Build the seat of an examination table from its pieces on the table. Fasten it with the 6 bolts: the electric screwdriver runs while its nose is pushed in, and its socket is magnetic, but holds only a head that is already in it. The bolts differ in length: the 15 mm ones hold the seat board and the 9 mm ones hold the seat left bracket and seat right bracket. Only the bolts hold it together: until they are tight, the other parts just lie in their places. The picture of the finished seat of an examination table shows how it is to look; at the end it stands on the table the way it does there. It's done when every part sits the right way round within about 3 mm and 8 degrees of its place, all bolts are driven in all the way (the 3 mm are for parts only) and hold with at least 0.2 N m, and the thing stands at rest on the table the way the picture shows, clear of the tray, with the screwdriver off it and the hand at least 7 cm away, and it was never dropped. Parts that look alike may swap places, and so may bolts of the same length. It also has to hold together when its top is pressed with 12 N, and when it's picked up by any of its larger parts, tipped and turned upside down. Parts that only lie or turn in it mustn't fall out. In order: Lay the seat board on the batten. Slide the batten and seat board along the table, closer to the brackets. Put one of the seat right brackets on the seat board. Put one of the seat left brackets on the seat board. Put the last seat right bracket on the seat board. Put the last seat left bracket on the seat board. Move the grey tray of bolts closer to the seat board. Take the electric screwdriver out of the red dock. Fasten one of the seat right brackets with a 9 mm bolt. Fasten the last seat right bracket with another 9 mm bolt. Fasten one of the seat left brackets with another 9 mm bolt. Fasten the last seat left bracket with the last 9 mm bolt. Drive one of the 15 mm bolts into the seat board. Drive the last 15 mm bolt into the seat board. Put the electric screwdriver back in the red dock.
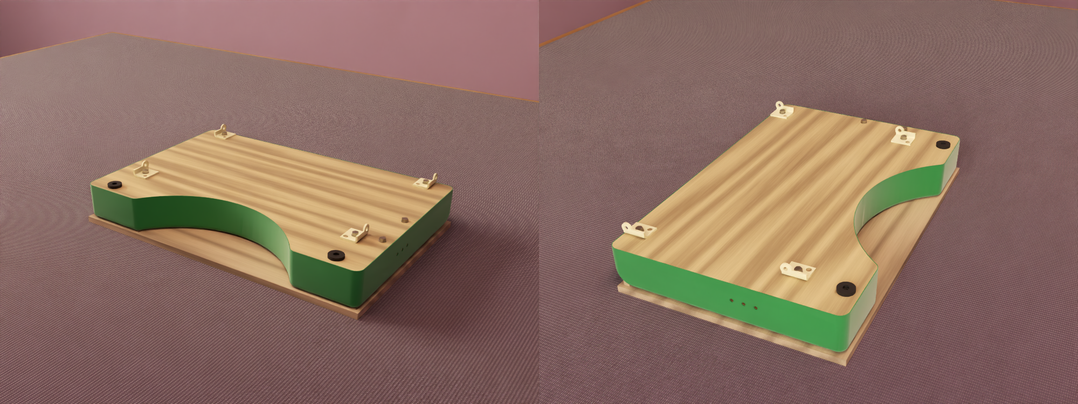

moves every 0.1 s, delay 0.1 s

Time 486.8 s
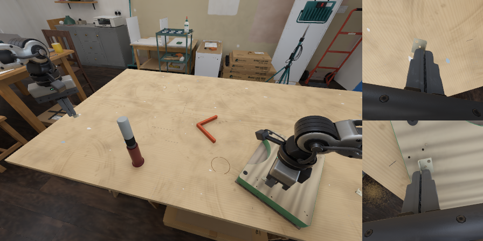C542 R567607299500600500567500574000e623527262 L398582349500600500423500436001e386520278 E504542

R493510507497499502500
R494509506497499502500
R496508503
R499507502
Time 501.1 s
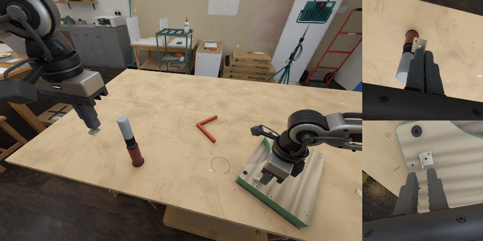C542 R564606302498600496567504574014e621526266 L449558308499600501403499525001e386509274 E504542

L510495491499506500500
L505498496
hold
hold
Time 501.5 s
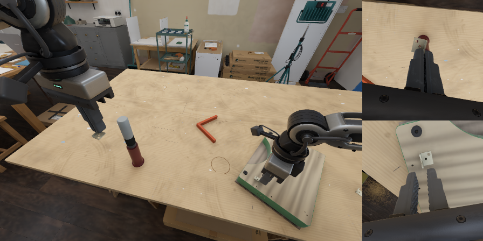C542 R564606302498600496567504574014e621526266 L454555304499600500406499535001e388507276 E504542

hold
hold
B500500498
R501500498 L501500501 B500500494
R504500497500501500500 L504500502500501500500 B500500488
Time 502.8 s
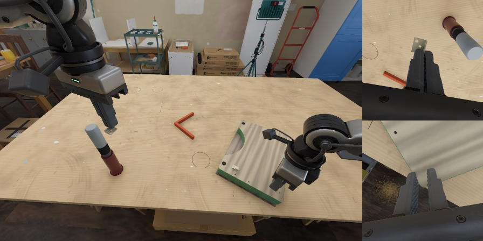C542 R570606296498600496572505569014e624527261 L461554307500600500409500541001e392504278 E504542

R506500494500503500500 L507500503 B500500438
R506500494500502500500 L507500503501502500500 B500500434
R505500495500502500500 L507500502501502500500 B500500431
R505500495 L506500502500502500500 B500500427
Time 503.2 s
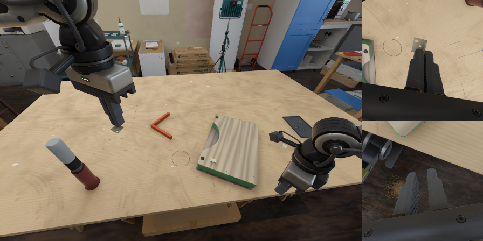C542 R573606294498600496574505567014e626527257 L464554308499600501410499544001e395503280 E504542

R504500496500501500500 L505500502500502499500 B500500424
R504500496500502500500 L505500502500502499500 B500500421
R503500496 L504500501500501500500 B500500419
R503500497500501500500 L504500501500501500500 B500500417
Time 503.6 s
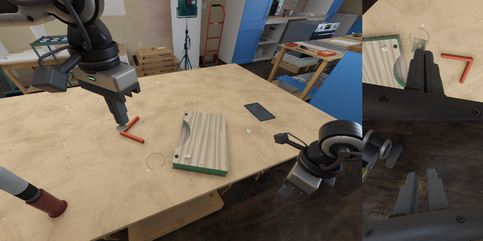C542 R575606292497600496576505564014e627528254 L466554309500600500412500547001e396503281 E504542

R502500497 L503500501 B500500416
R502500498500501500500 L502500501500501500500 B500500415
B500500415
R501501499 L501500500 B500500415
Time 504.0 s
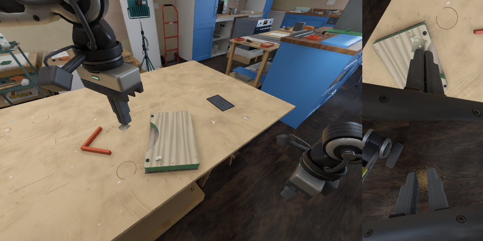C542 R575606291497600496577505564014e628529252 L467554310500600500412500548001e397503282 E504542

L501500500 B500500415
B500500415
B500500417
R499500501 L499500499 B500500419
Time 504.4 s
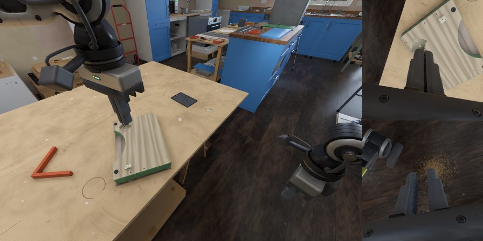C542 R575606291497600496577505564014e629529248 L467554310500600500412500548001e399503286 E504542

R498499502 L497500499 B500500421
R498499503500499500500 L496500499500499500500 B500500423
R498500503 L497500499 B500500426
R497500503500499500500 L496500499500499500500 B500500430
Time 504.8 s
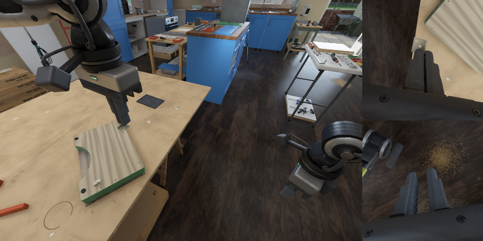C542 R575606292497600496576505564014e627529253 L466554309500600500412500547001e397503282 E504542

R496500503500498500500 L495500498501498500500 B500500434
R495500504 L494500498501498500500 B500500438
R495500505500498500500 L495500498500498500500 B500500442
R495500505500498500500 L494500498500498500500 B500500447
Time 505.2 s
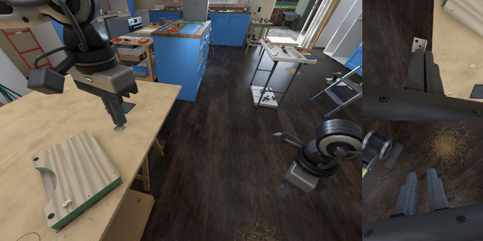C542 R573606294497600496575505566014e627528254 L464554309500600501411499545001e395503282 E504542

R495500505500498499500 L494500497500498500500 B500500452
R495500505500498499500 L493500497500498500500 B500500457
R494500506500498500500 L493500497500498500500 B500500462
R493500506500497500500 L492500497500498500500 B500500468
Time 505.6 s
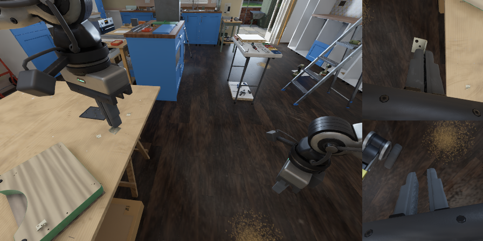C542 R571606296498600496573504568014e625527258 L462555307500600501409500542001e394504281 E504542

R493500506500497500500 L492500497500497500500 B500500474
R493500507500497500500 L492500497500497500500e494499493 B500500480
R493500507 L491500496500497500500 B500500486
R492500507500498500500 L491500495500497500500 B500500493
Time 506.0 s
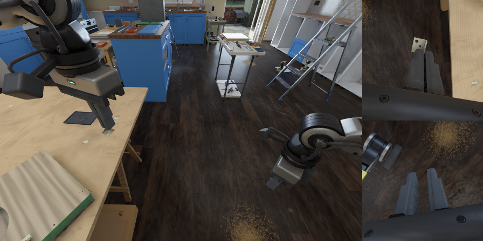C542 R568606299498600496570504571014e624527261 L458555306500600501408499539001e392505279 E504542

R492500506500497500500 L491500496499497500500 B502500498
R493500506500497500500e494495510 L493500497499498500500 B509500500
R495500505 L495500498500499500500e496501495 B520500500
R497500504500499500500e498498504 L497500500500499500500 B532500500
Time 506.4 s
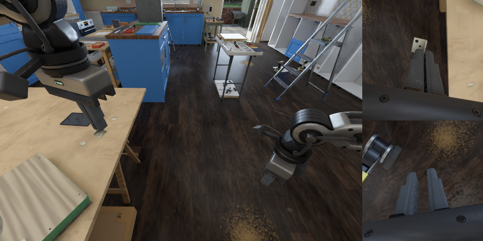C541 R565605301498600496567504574014e621525265 L455553304500600500406500535001e389505276 E504542

B542500501
B551500501
B558500500
B562500500
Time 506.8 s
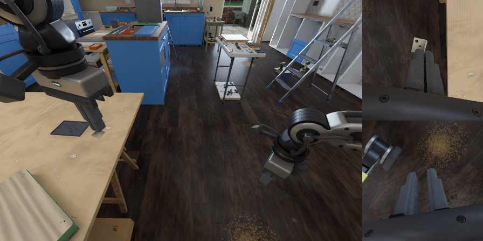C542 R564605302498600496567504574014e621525266 L454554304500600501406500535001e388506276 E504542

B565500501
B567500501
B566500500
B563500500
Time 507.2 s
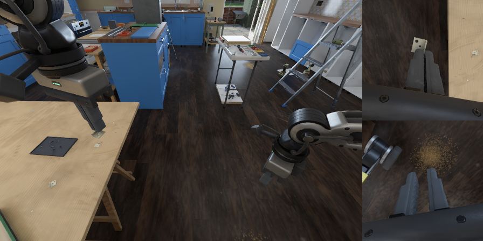C542 R564605301498600496567504574014e621525262 L454554304500600500406500535001e388506272 E504542

B558500500
B551500501
B542500501
B533500500
